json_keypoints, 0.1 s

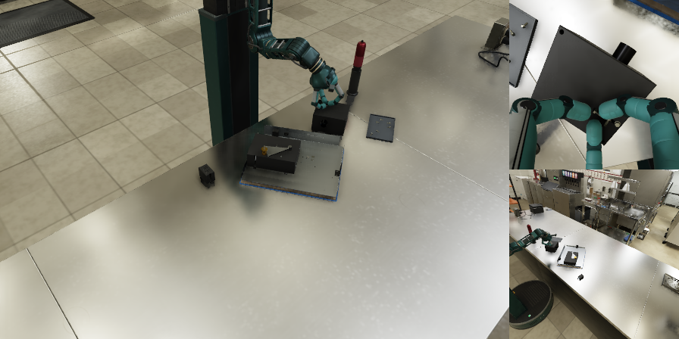R 417 17 73, 20 12 -97, -84 -48 -24, 13, tips 0 -13 135, 13 8 136, -14 8 136. Base. Camera 1154 -1002 932, -54 48 -69, 67 74 0
{"arm": {"points": [392.2, 2.5, 190.1, 430.6, 24.6, 77.4, 402.6, 8.6, 69.6], "thumb": [0.0, -13.4, 134.7], "index": [13.4, 7.7, 135.8], "middle": [-13.7, 7.9, 135.8]}, "base": [0.0, 0.0, 0.000]}

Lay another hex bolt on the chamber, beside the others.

{"arm": {"points": [388.1, -0.8, 209.6, 426.7, 21.4, 96.9, 398.3, 5.2, 89.0], "index": [13.2, 8.1, 136.2], "middle": [-14.2, 7.9, 136.3]}, "base": [0.3, 0.0, 0.000]}
